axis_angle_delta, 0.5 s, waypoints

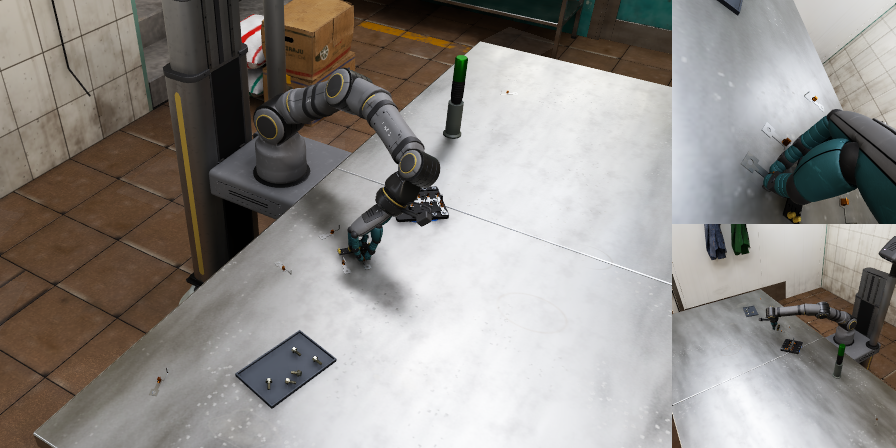R 469 -286 13, 1 0 -100, -71 -70 0, 0, tips 13 34 104, 13 47 106, 5 37 58. Base. Camera 994 -1270 949, -41 68 -61, 85 52 1

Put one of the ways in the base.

position: 0.1 0.0 5.7; rotation: 0.93 -0.35 0.14 0.1; gripper: 0.0; thumb: 0.1 0.4 -0.1; index: 0.1 -0.5 -0.2; middle: 0.0 0.0 -0.2
base: 0.0 0.0 0.0
